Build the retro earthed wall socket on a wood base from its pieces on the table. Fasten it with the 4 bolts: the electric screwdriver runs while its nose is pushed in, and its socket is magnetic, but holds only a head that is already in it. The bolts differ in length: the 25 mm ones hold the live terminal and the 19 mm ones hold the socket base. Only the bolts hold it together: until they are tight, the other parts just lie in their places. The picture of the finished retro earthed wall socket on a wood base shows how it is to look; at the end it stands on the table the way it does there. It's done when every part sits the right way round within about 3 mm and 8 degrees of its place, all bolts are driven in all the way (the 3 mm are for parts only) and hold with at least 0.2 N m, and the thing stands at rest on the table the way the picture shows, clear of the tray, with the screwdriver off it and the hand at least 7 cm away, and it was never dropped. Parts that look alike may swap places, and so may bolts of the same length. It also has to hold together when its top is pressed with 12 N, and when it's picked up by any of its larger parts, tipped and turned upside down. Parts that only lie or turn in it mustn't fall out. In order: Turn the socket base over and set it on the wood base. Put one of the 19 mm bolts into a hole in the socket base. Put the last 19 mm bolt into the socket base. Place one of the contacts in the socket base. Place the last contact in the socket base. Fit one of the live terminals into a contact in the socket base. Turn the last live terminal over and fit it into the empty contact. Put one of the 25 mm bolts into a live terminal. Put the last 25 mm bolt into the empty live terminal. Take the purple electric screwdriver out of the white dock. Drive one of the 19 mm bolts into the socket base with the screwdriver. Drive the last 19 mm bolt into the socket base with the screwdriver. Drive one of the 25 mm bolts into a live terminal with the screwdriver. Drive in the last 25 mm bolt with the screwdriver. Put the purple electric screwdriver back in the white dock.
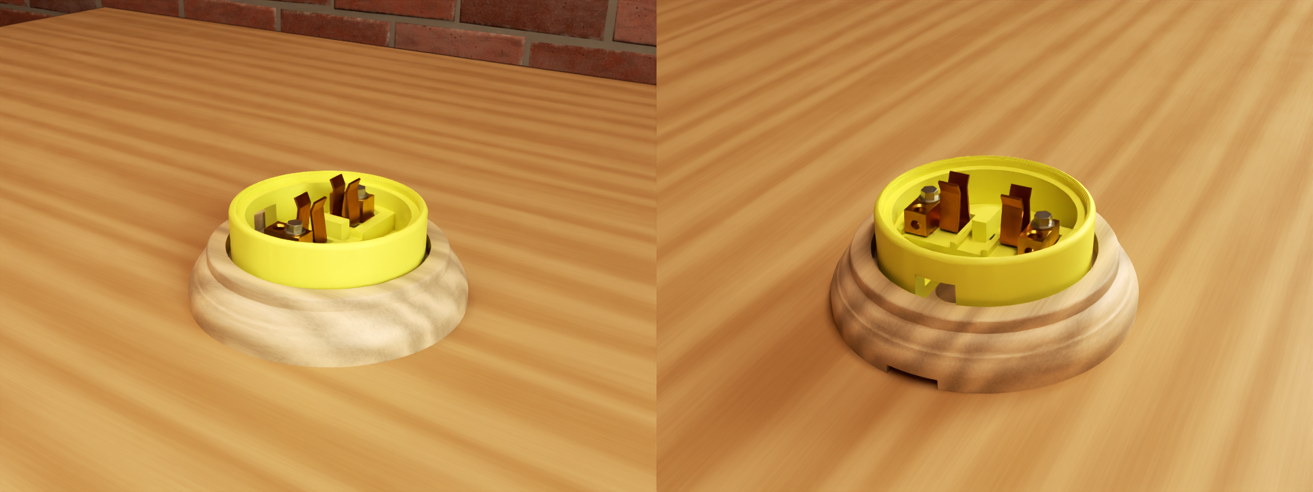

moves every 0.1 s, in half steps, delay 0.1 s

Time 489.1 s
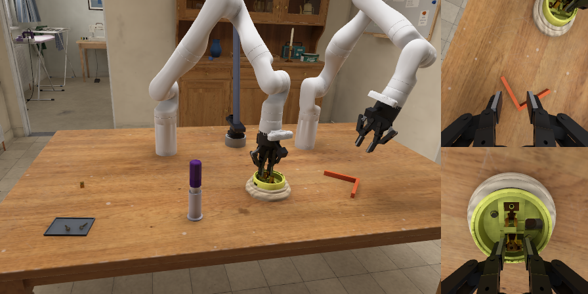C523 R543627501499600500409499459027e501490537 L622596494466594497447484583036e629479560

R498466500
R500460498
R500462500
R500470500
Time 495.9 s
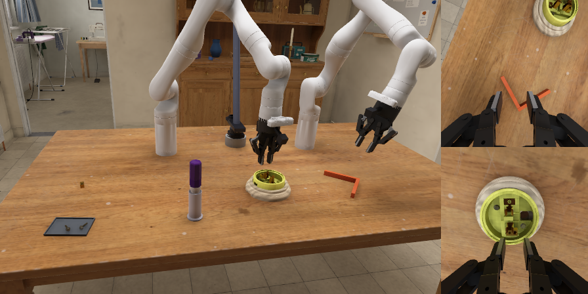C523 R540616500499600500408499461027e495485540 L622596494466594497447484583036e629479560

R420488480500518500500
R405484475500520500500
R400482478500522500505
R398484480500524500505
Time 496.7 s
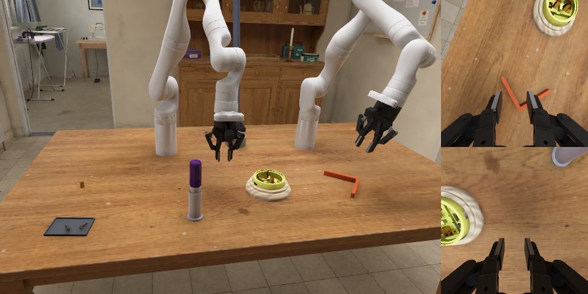C523 R500610492500600500400500492030e473475542 L622596494466594496447484583036e629479560

R395488483500528500500
R397490484502528502500
R398492482502530502505
R398492478500532500500
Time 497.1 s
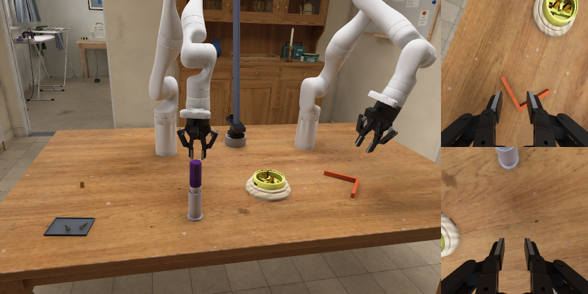C523 R475608487500600500401500517035e465473542 L622596494466594496447484583036e629479560

R397492473500534500500
R397494475500534500500
R394496479500534502500
R393496485500534502500
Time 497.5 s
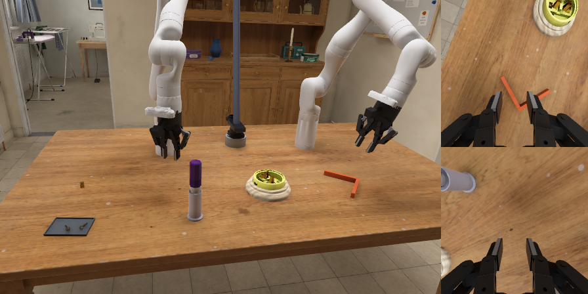C523 R456607483500600500407500538035e458472540 L622596494466594496447484583036e629479560

R396498489500534500500e483504482
R396500498500534500500
R397500504500532500500
R395500514500534500500
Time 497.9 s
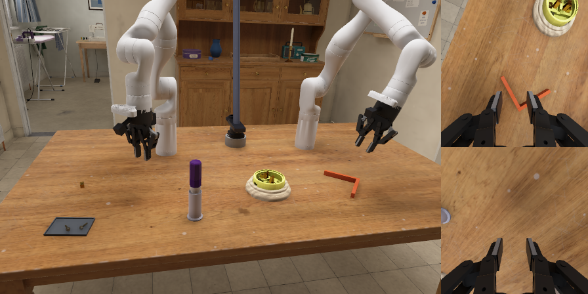C523 R434606482500600500419500559035e454473536 L622596494466594496447484583036e629479560

R394500520500534500504
R395504526500534500500
R395508526500532502500
R395514524500532502500
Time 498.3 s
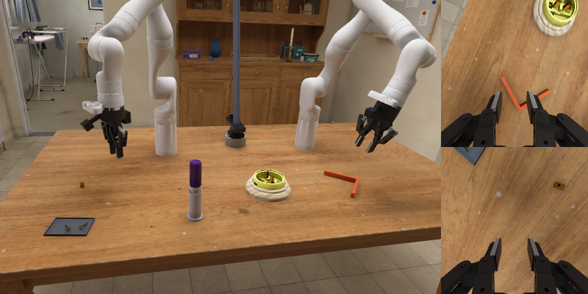C523 R412607487500600500436500577039e447474532 L622596494466594496447484583036e629479560

R396518522500532500500
R396516522500530500500
R404518522500528500500
R425534518500522500503
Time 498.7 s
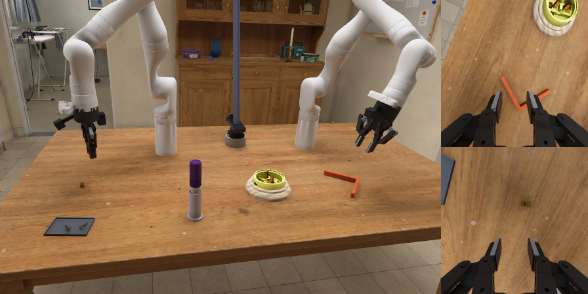C523 R390611491501600500455500589039e438478524 L622596494466594496447484583036e629479560

R447550512500516500503
R473550505500508502497
R490536500
R500518500
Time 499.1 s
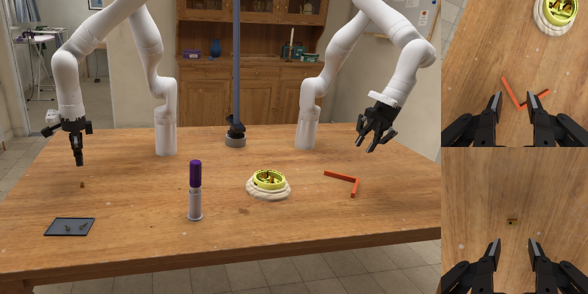C523 R383620493501600500462500592038e431483516 L622596494466594497447484583036e629479560

hold
hold
hold
hold
hold
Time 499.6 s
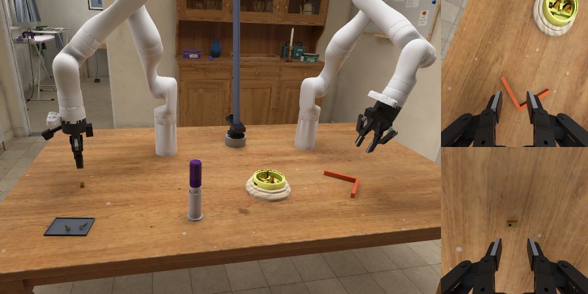C523 R383621493500600500462500592038e430483516 L622596494466594497447484583036e629479560

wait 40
R500510498
R499526496500500500503
R499546496
R497556495500498502500
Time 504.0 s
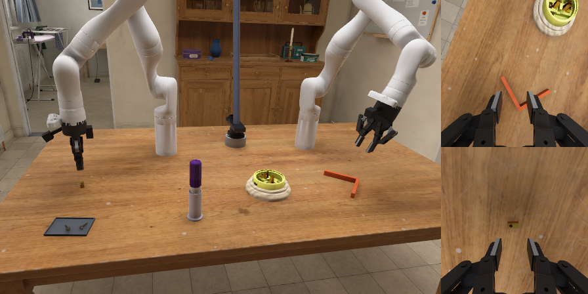C523 R383624492500600500461500592038e428485513 L622596494466594497447484583036e629479560

R501556496
R500544498500500500495
R500530498
R500522500
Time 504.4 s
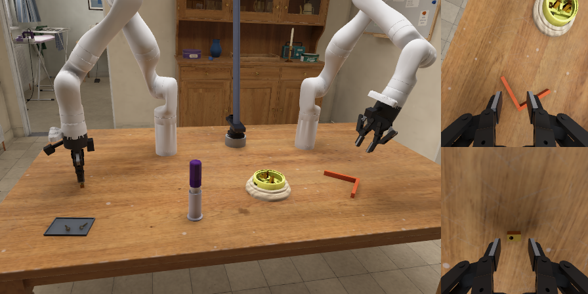C523 R383635491500600501461499592041e424490507 L622596494466594497447484583036e629479560

R500514500500500502506
R502510500e500506492
R500506498
hold
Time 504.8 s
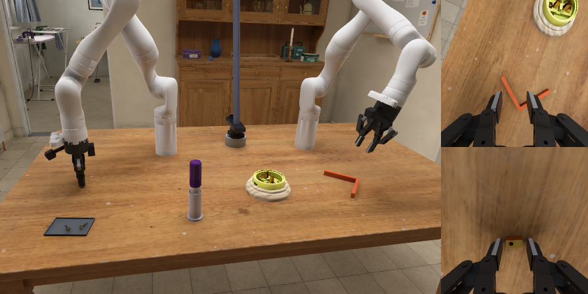C523 R383638491499600501461499592036e423492505 L622596494466594497447484583036e629479560

R500500500
hold
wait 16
R500500500500500500464
hold
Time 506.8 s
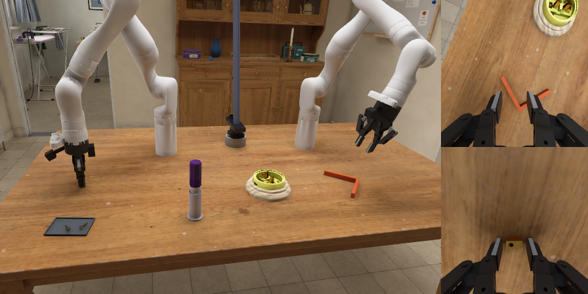C523 R383638491499600501461499592036e423492506 L622596494466594497447484583036e629479560

hold
hold
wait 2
R500496500
R500486500
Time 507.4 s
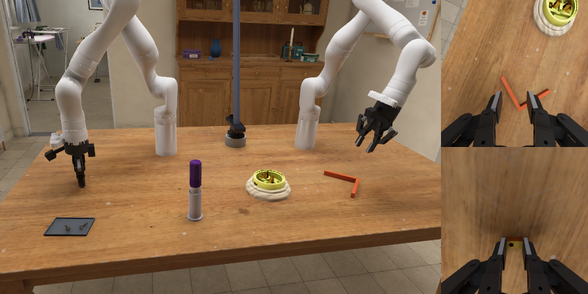C523 R383638491499600501461499592023e423492506 L622596494466594497447484583036e629479560

R500472500
R500460500
R502456500
R500462500
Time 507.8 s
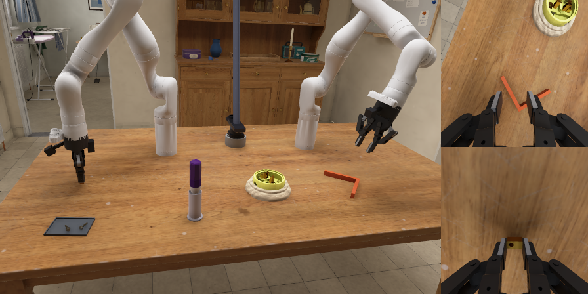C523 R383632492499600500461499592023e427487510 L622596494466594497447484583036e629479560

R500476500
R500490500500500498500
R500498500
hold
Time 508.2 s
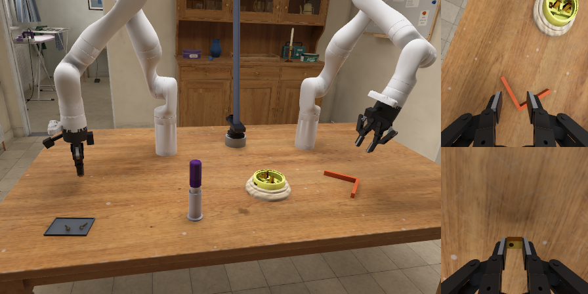C523 R383627491500600500461500592023e428486512 L622596494466594497447484583036e629479560

hold
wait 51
R502498498
R515490497498496498500
R532480492495492493500
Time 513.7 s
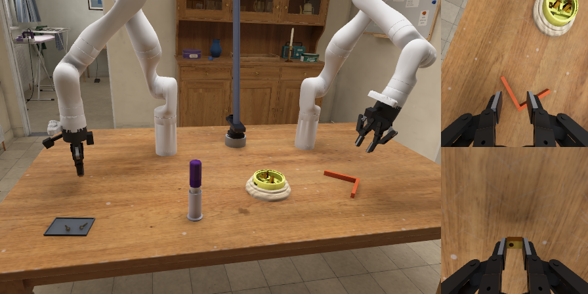C523 R383627491500600500461500592023e428485512 L622596494466594497447484583036e629479560

R558470487493488486500
R577462483490486480500
R592456480488484477500
R596456480489482475500
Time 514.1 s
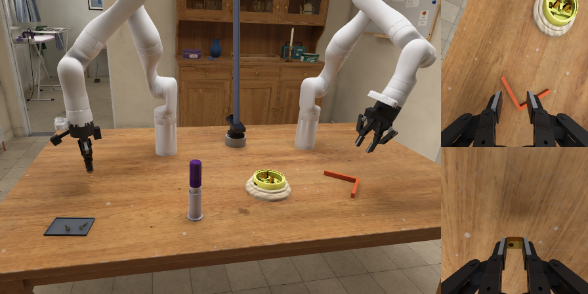C523 R396620489511599495453510588023e430480521 L622596494466594497447484583036e629479560

R602456482487480475500
R602458482487480475500
R602460482487480475500
R599462483487480473500e505492517
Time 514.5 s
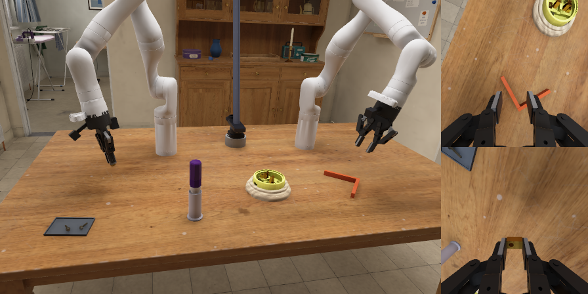C523 R420610484531594488443528577023e432475530 L622596494466594497447484583036e629479560

R599462483487480473500
R599464483487480473500
R602466482487480473500
R600466481487480473500 L498500500500498502500
